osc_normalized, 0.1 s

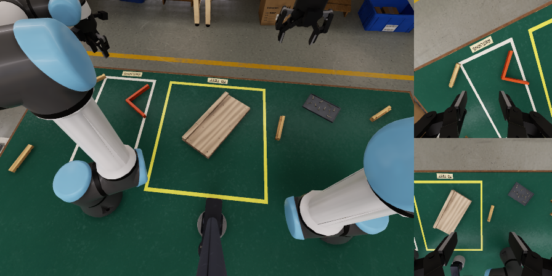R 521 -205 382, -1 0 -100, 0 -100 0, 85. L 578 509 228, 0 -1 -100, -42 -91 1, 56. Camera -96 7 845, 47 5 -88, 11 -99 0

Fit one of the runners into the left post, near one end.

[0.000, 0.000, 0.000, 0.000, 0.000, 0.000, -1.00, -0.012, 0.116, -0.092, 0.001, 0.003, -0.067, -0.09]
